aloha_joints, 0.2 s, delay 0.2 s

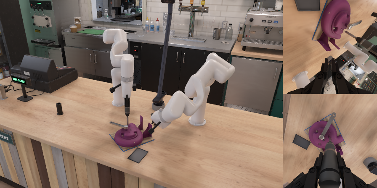R joints 30 -4 8 118 -1 66 100, 421 -54 252, 2 -1 -100, -88 -47 -1, 32. L joints -47 30 59 109 17 79 0, 471 161 190, -47 -57 -68, 5 -78 62, 8. Camera 1584 590 962, -81 -38 -44, -43 90 0
[-0.828, 0.519, 1.037, 1.904, 0.289, 1.376, 0.001, 0.09, 0.519, -0.074, 0.140, 2.054, -0.012, 1.152, 1.744, 0.36]

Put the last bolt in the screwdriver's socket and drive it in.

[-0.921, 0.200, 1.112, 2.027, 0.295, 1.291, -0.038, 0.10, 0.519, -0.075, 0.140, 2.053, -0.012, 1.154, 1.744, 0.01]
